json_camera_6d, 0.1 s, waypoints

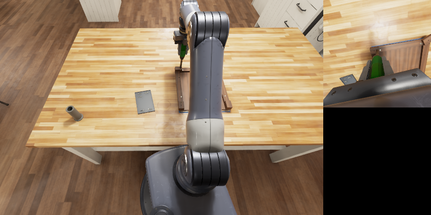R 119 -312 844, 0 52 85, 99 -13 8, 30. Base. Camera 1481, 0 -51 -86
{"arm": {"position": [0.119, -0.312, 0.844], "rotation": [-0.148, -0.845, 0.513, 0.989, -0.127, 0.076], "gripper": 0.030}, "base": [0.000, 0.000, 0.000]}

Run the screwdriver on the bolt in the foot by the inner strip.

{"arm": {"position": [0.117, -0.312, 0.841], "rotation": [-0.156, -0.844, 0.513, 0.988, -0.134, 0.080], "gripper": 0.000}, "base": [0.000, 0.000, 0.000]}
